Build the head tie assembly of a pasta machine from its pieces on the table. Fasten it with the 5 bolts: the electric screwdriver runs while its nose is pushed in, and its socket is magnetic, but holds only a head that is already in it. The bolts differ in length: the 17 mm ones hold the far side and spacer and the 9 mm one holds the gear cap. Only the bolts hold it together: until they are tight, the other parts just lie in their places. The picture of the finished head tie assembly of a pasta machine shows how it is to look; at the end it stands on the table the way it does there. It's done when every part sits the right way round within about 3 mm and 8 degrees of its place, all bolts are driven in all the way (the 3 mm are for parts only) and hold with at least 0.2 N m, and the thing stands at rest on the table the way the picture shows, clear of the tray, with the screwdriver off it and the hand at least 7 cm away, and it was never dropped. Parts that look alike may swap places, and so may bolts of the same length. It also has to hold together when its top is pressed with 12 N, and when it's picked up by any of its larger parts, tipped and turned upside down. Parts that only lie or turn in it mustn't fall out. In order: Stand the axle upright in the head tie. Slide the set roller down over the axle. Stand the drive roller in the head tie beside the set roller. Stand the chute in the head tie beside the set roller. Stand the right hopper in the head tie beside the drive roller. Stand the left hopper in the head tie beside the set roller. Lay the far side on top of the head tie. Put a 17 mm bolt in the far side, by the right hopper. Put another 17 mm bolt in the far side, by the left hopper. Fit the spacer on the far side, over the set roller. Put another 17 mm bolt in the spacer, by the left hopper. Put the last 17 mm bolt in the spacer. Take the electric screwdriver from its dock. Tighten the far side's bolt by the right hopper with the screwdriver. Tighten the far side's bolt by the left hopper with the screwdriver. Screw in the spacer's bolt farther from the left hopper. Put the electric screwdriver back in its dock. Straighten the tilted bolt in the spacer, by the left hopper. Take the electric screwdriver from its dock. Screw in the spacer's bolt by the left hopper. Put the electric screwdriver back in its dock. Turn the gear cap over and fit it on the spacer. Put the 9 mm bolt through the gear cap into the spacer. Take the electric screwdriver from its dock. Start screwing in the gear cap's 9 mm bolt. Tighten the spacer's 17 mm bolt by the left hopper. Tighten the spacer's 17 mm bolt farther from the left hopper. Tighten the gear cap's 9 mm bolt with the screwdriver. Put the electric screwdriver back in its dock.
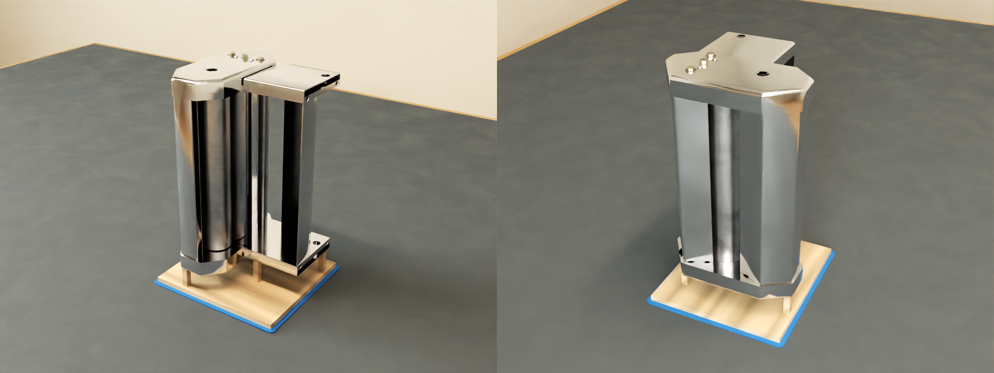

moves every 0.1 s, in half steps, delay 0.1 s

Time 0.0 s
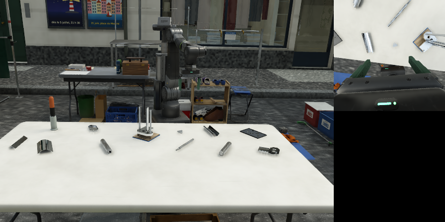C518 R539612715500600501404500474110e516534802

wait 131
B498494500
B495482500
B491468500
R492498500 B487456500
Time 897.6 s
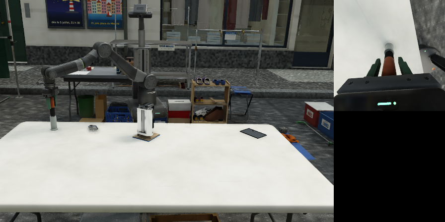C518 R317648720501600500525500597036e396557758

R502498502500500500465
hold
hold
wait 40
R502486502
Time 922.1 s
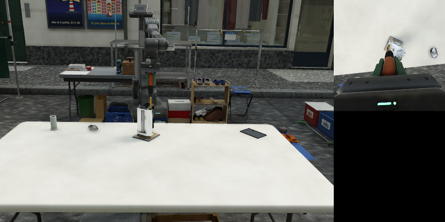C518 R480599688501600501400501502030e475517777

hold
R498514500
hold
hold
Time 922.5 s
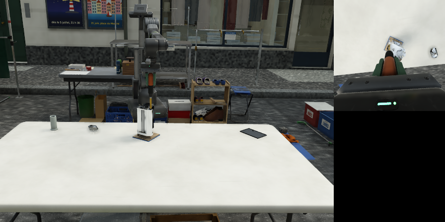C518 R480600688501600501400501502030e475517777

hold
hold
hold
hold
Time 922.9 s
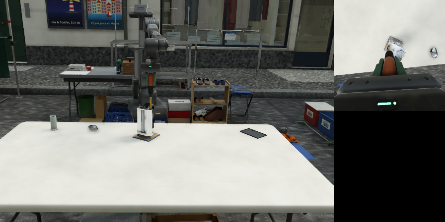C518 R480600688501600501400501502030e475517777

hold
hold
hold
hold
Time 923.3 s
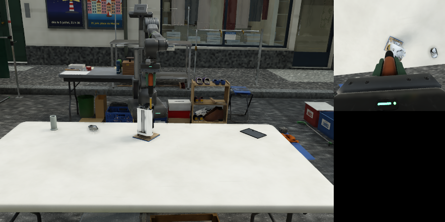C518 R480600688501600501400501502030e475517777

hold
hold
hold
hold
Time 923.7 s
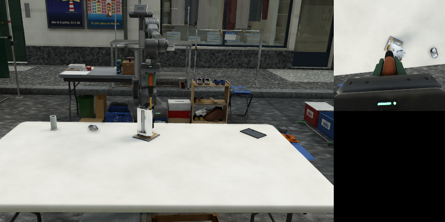C518 R480600688501600501400501502030e475517777

hold
hold
hold
hold
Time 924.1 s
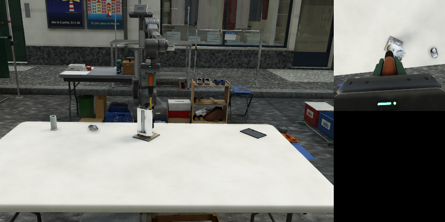C518 R480600688501600501400501502030e475517777

hold
R498510502
hold
R498512502
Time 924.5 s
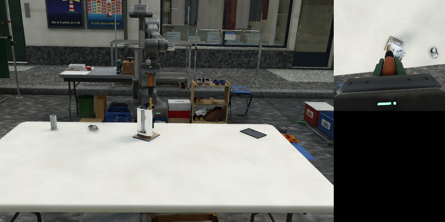C518 R480600688501600501400501502030e475517777

R498514500
hold
R498514500
hold
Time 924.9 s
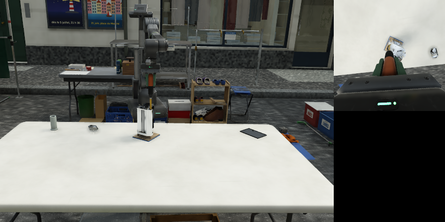C518 R480601688501600501400501502030e475517777

R498514502
hold
R498516502
hold
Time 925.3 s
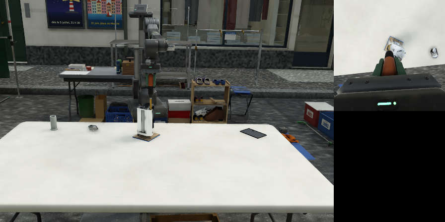C518 R480601688501600501400501502030e475517777

R498514500
hold
hold
hold
